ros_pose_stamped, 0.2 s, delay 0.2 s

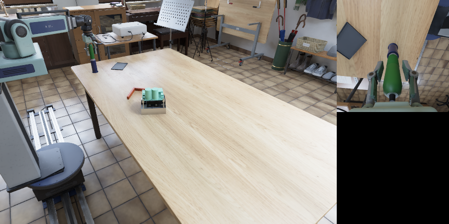R 473 246 911, 0 0 -100, -98 -20 0, 48. Base. Camera 142 -1405 1428, 43 71 -55, 86 -52 1
pose: {position: {x: 0.4730, y: 0.2462, z: 0.9110}, orientation: {x: -0.774, y: 0.633, z: 0.001, w: 0.001}}
gripper: {position: 0.0478}
base: {forward: 0.0000, left: 0.0000, turn_left: 0.000}

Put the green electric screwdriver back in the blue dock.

pose: {position: {x: 0.4731, y: 0.2463, z: 0.9699}, orientation: {x: -0.774, y: 0.633, z: 0.001, w: 0.002}}
